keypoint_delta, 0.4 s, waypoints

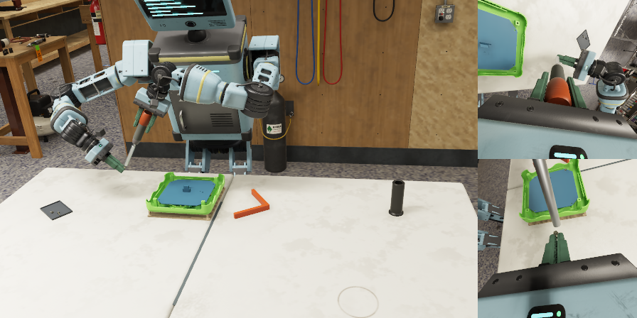R -475 730 1537, 72 68 -11, -15 0 -99, 3. L -369 564 1516, -50 87 6, -86 -50 13, 34. Base. Camera 868, -3 42 91, 100 7 0

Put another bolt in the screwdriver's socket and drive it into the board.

R503493494499499495501500504 L500499500530517496471483504 B500500500
